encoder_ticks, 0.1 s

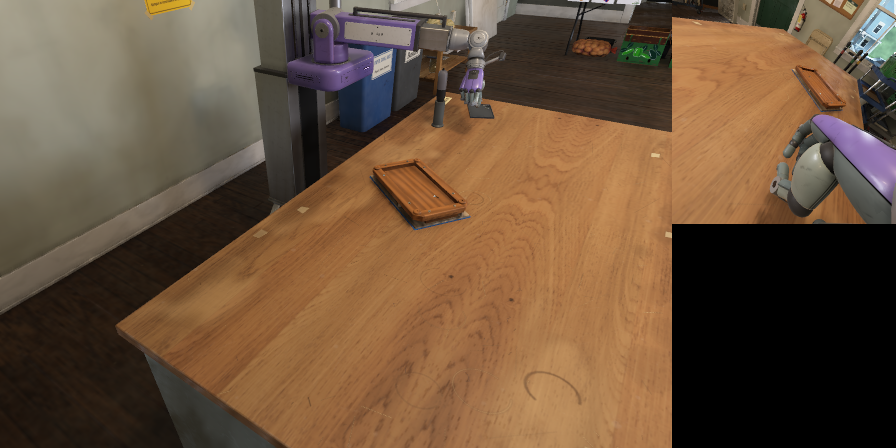R joints -15 87 85 -34 -84 104, 659 60 104, 17 10 -98, 14 -99 -7, 0, tips 18 36 104, 19 60 104, 6 36 87, -8 32 78, -18 32 70. Torso joints 595. Base. Camera 1141 -1509 698, -48 66 -58, 82 57 -2
1875,3039,85,1660,1097,3231,0,18,36,104,19,60,104,6,36,87,-8,32,78,-18,32,70,595,0,0,2048

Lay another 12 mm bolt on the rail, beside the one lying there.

1814,3038,94,1658,1068,3277,0,18,36,104,19,60,105,6,36,88,-9,31,78,-18,32,71,595,0,0,2048
